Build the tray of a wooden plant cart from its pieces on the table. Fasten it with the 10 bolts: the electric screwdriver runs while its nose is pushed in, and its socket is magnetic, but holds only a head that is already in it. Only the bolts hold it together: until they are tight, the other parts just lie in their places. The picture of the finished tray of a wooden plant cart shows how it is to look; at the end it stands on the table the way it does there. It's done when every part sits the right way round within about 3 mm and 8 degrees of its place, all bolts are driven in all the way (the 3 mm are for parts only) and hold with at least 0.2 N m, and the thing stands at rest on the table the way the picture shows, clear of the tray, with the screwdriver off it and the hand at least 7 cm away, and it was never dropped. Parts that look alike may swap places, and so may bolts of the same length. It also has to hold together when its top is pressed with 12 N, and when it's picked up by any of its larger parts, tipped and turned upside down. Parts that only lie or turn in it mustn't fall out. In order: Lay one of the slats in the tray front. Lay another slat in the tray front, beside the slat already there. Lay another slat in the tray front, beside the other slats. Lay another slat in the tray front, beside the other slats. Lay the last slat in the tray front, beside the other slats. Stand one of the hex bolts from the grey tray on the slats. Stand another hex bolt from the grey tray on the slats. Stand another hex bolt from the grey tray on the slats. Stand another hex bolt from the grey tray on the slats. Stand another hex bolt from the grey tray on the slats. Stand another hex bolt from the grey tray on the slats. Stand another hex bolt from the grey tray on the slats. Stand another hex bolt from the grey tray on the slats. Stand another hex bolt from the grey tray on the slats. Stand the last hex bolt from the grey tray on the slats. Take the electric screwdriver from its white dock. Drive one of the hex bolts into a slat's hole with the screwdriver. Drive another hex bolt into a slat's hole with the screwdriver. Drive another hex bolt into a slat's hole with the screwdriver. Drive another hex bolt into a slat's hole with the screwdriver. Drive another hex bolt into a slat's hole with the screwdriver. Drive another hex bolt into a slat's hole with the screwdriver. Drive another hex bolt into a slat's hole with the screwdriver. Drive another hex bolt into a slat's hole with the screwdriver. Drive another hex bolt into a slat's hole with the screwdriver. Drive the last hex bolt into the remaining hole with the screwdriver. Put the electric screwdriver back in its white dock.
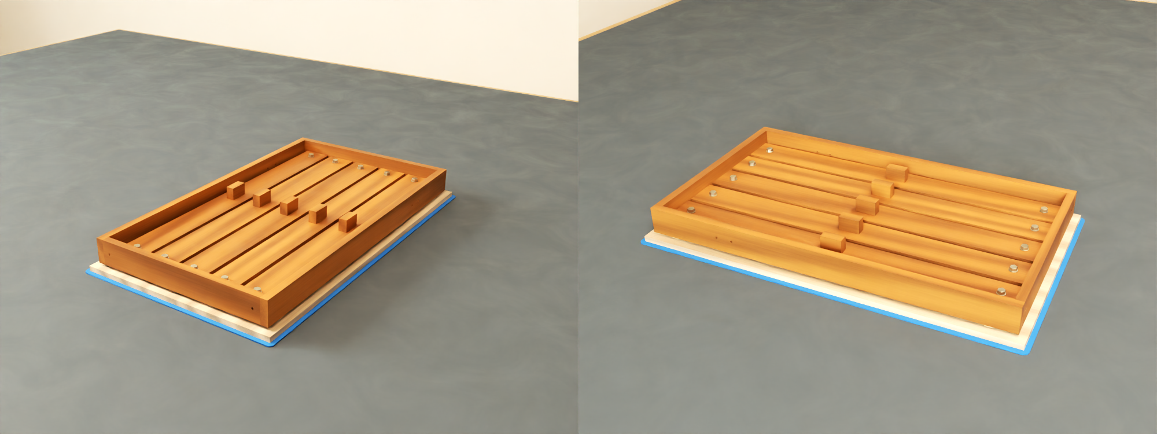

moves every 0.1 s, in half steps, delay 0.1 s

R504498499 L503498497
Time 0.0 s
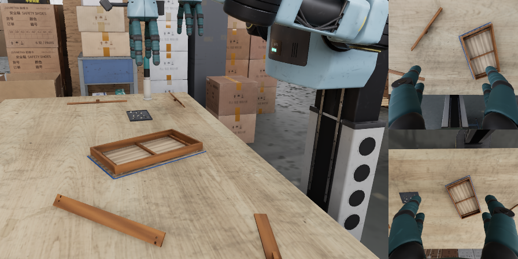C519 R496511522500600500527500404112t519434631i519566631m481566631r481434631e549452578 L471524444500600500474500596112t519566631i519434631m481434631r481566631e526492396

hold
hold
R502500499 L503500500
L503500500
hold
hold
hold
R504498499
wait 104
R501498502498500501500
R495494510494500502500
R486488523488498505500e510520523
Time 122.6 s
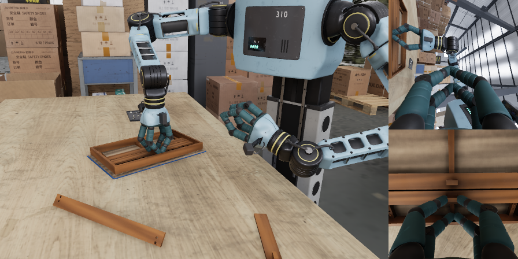C519 R473597479502600502578497563015t519483630i519514631m481509630r481495630e455510547 L524558452426466557513408463000t519498627i519494631m481497630r481503630e637555428

Rt500491500i500508499m500511500r500485500
Rt500494501i500507500m500511501
Rt500500501i500504500r500489500
Rm500505500
R501496502
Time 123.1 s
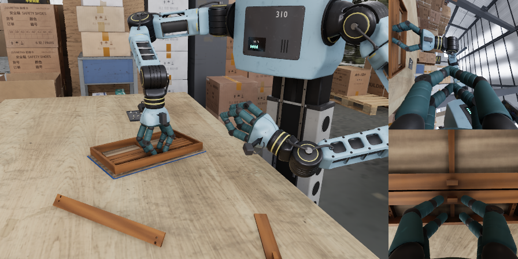C519 R473597479502600501578497563029t519477631i519522631m481520631r481480630e455510547 L524558452426466557513408463000t519497626i519493631m481497630r481503630e637555428

R501490502
R503470503m500501500
R504452502
R503446503r500499501
R501450502t500499500
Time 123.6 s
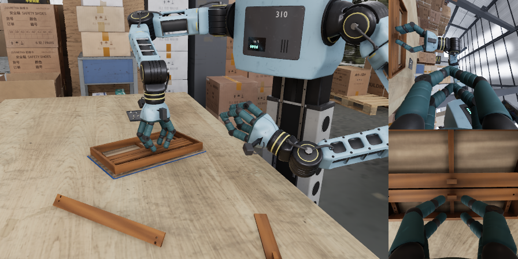C519 R473592480502600501578498563027t519479631i519522631m481522631r481479630e455509548 L524558452426466557513408463000t519497626i519493631m481497630r481503630e637555428

R501466502
hold
hold
hold
hold
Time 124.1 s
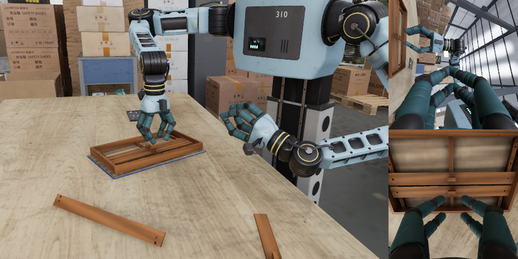C519 R473587480502600501578497563028t519478631i519522631m481522631r481478631e455507550 L524558452426466557513408463000t519497626i519493631m481497630r481503630e637555428

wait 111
R501498502
R501494502 L504500505495504497500
R501486502e499488498 L508500509489510491500m500534471
R502472499 L519500515476520481500t500489492i500531476m500527479r500473479
R502458499 L531502520462530472500t500507501i500510492m500505494r500494494
R502442499 L546502519446538465500t500521504i500488499m500484501r500515501
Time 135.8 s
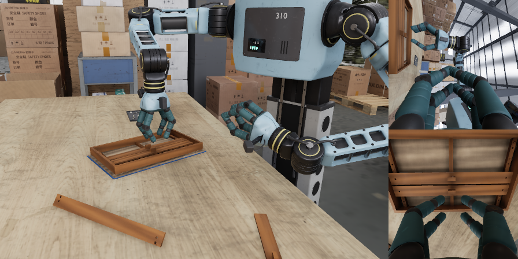C519 R473585480502600501578498563028t519478631i519522631m481522631r481478631e455505550 L525559453428474564506405469000t519498626i519493631m481497629r481503630e638553425

R502434499 L559504512433544460500t500523505i500483500m500480502r500519502
R500428500 L569504490423544458500t500519504
R500426500 L574502467419542459500
R498430501 L572498437418534461500
R500434503 L565492414417528463500r500502500
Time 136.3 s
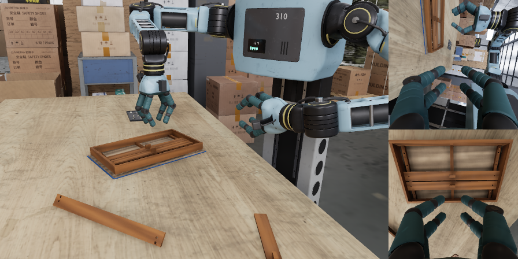C519 R473572479502600501578498563028t519478631i519522631m481522631r481478631e455501552 L537561453448525582479404516029t519522631i519478631m481478631r481521631e640533408

R500448503 L557486392419518465500
R501462502 L548478378420510466500e504428483
R501478502 L543468364424500465500
R501488502 L541458352427494465500
L543448346432486464500
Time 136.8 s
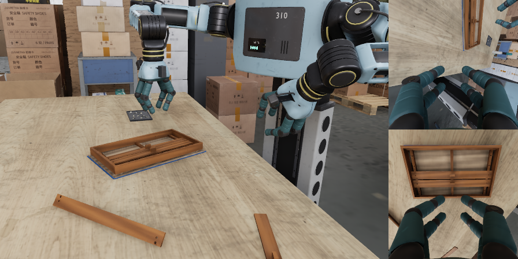C519 R473563479502600501578498563028t519478631i519522631m481522631r481478631e456498553 L547559431467573559464432564030t519523631i519477631m481477631r481523631e642515403

L546440346435482462500
L552432350439476461500
L561424357445474458500
L564422372452472460500
L561426391459474462500
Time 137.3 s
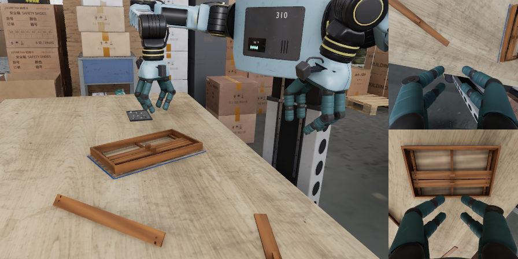C519 R473563479502600502578497563028t519478631i519522631m481522631r481478631e456497553 L557547401483596520443473577030t519523631i519477631m481477631r481523631e641511401

L551438418468478467500
L538452443478484474500
L525470468486490483500
hold
hold
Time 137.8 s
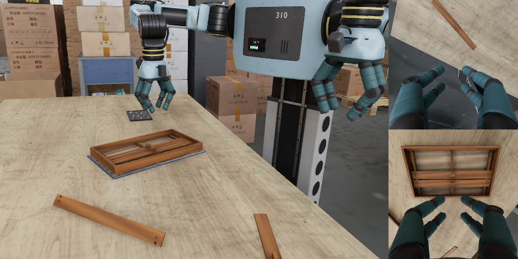C519 R473563479502600502578497563028t519478631i519522631m481522631r481478631e456497553 L565538386498600501431498572030t519523631i519477631m481477631r481523631e636510399

L503496500
hold
hold
hold
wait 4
R507504499496494498500 L497504500500492500500
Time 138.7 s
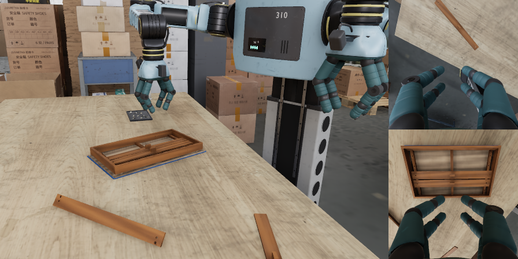C519 R473563479502600502578497563028t519478631i519522631m481522631r481478631e456497553 L566537385500600500431500572030t519523631i519477631m481477631r481523631e635511399

R514510495493486495500t500505500i500497501m500497501r500504500 L492510497500484500500e492500497
R531522486484472488500t500506500i500496501m500496501r500506500 L482522492500466500500
R548532479474458480500t500506500i500495500m500495500r500506500 L473532487500448500500
R565542475465444472500t500506500i500494500m500494500r500506500 L464544481500430500500
R583544473458434467500t500506500i500494500m500494500r500506500 L456554477500416500500
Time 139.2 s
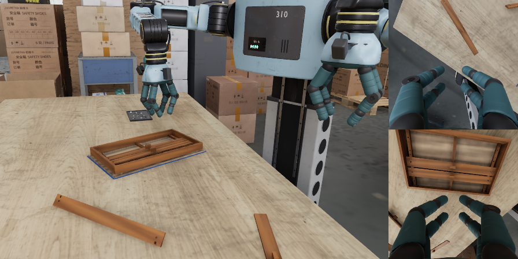C519 R478566476509599494567498574018t519484631i519518631m481518631r481483631e455499554 L562541384500600501418499558030t519523631i519477631m481477631r481523631e633511398

R594542479451428466500t500506500i500494500m500495500r500506500 L451562474497406500500
R600536484447426461500t500506500i500494500m500494500r500506500 L448568471497398500500
R606530490443428459500t500506500i500494500m500494500r500506500 L445572471497394500500
R609522495439432458500t500506500i500494500m500494500r500506500 L445572471498390501500
R608516499435438456500i500494500m500494500r500505500 L447570472498392501500
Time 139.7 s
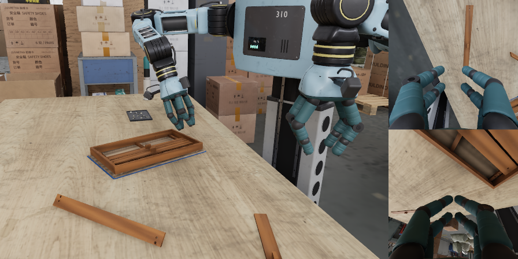C519 R497574472540588475527515595000t519493632i519509632m481510631r481492631e456507558 L552553378500600501400500496030t519523631i519477631m481477631r481523631e625518396

R605508504432444456500t500503498i500496498m500496498r500504498 L449568473498396501500
R596498504428454454500t500507497i500490496m500491496r500509496 L451566474497398500500
R588488500422464454500t500510495i500485492m500486493r500515493 L449566475497400500500
R574478494417478453500t500516491i500476486m500477487r500523486 L449568475497398500500
R558470487412490454500t500515492r500523487 L447570472497396500500
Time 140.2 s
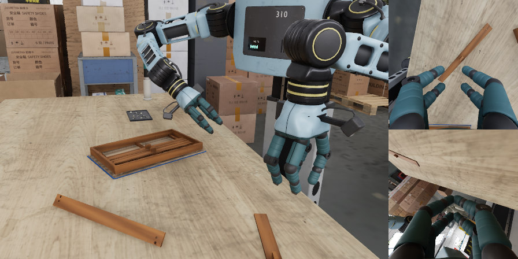C519 R517573471573556461504554584000t519496631i519507631m481506631r481495631e459518564 L542567372501600501426501433030t519523631i519477631m481477631r481523631e615525396

R535466480409504460500r500522487 L448570471497396500500
R516462476409518463500 L449570473498400501500
R492462475409530468500 L458568476498416501500
R472462477411540474500e559576536 L469566482498434501500
R456464483416548480500 L479560489497458500500
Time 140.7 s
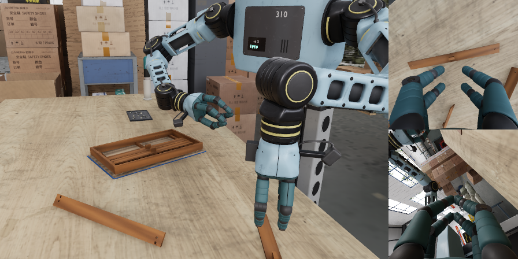C519 R523565467578507438524589539000t519496631i519507631m481506631r481496631e467532570 L532580367501600501482501402030t519523631i519477631m481477631r481523631e603531398

R448468487425550484500 L490552495497476500500
R454476493438544487500 L496542498
R462482499454536490500 L500530500498496501500
R474490501471524494500 L500520500
hold
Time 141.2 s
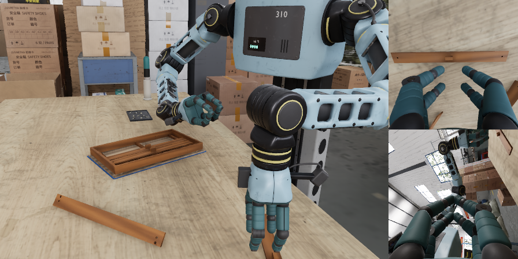C519 R514559465559470425535593491000t519496631i519507631m481506631r481496631e477544575 L530589366501600500496501400030t519523631i519477631m481477631r481523631e599534400

R496498501
hold
R501498502
hold
hold
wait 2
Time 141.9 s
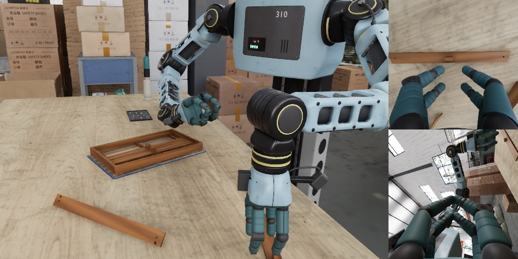C519 R513559465555466424536592485000t519496631i519507631m481506631r481496631e479546576 L530590365500600500496500400030t519523631i519477631m481477631r481523631e599535400

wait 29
L504506505
L507514508500498500500
L512530511
L516540512500496500500
L515544514
L512540511
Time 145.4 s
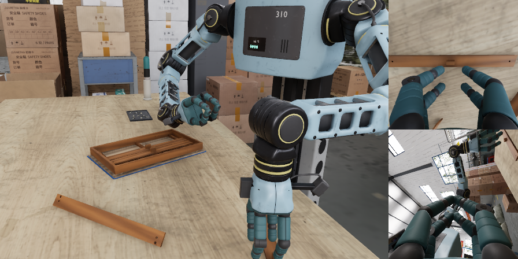C519 R513559465555466424536592485000t519496631i519507631m481506631r481496631e479546576 L532595367501600500497501400030t519523631i519477631m481477631r481523631e601536400

L505532506
L503524503
L500514500
hold
L501502502
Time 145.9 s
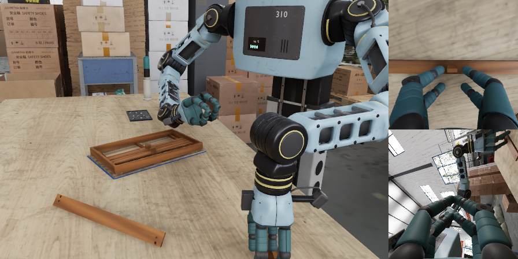C519 R513559465555466424536592485000t519496631i519507631m481506631r481496631e479546576 L532601368501600501498501400030t519523631i519477631m481477631r481523631e601538401

hold
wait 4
Lt500495500i500504500m500505500r500495500
hold
L501498502t500495500i500505500m500505500r500495500
Lt500495500i500504500m500505500r500495500
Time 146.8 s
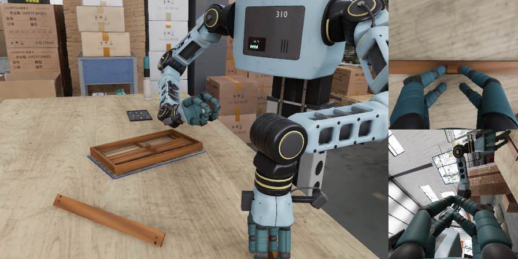C519 R513559465555466424536592485000t519496631i519507631m481506631r481496631e479546576 L532601368501600500498500400024t519520631i519480631m481480631r481519631e601538402

Lt500495500i500504500m500505500r500495500
Lt500495500i500504500m500505500r500495500
Lt500495500i500499500m500505500r500495500
Lt500499500i500499500m500505500r500495500
Lm500505500r500495500
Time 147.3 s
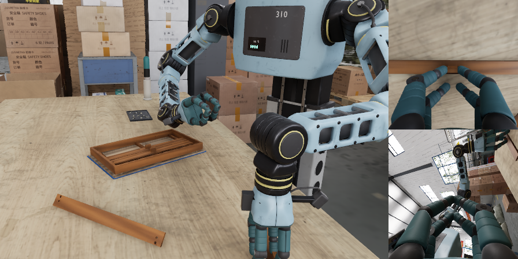C519 R513559465555466424536592485000t519496631i519507631m481506631r481496631e479546576 L532601368501600500498500400016t519514632i519482631m481487631r481512631e601538401

Lt500501500m500505500r500495500
Lm500505500r500495500
Lm500505500r500495500
Lt500494498i500508498m500506497r500494497
Lt500489495i500517494m500514492r500486492
Lt500484492i500523489m500520487r500480487
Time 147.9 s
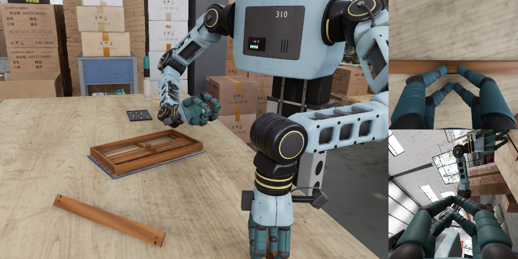C519 R513559465555466424536592485000t519496631i519507631m481506631r481496631e479546576 L532601368501600500498500400014t519513631i519483631m481494631r481506631e601538402

Lt500486493
Lt500486494i500522490m500519489
Lr500481489
L501494502
L500486503
L494468511500502500500
L484452522500508500500
L468434539500514500500
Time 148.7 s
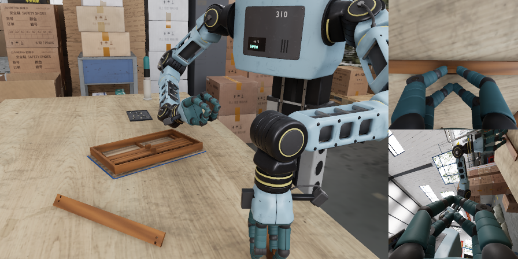C519 R513559465555466424536592485000t519496631i519507631m481506631r481496631e479546576 L532599368501600500498501400012t519512630i519484631m481495630r481505630e601538401

L455424558500522500500
L440418574500528500500
L431414582500532500500i500522490
L428414585500534500500
L428414587500534500500
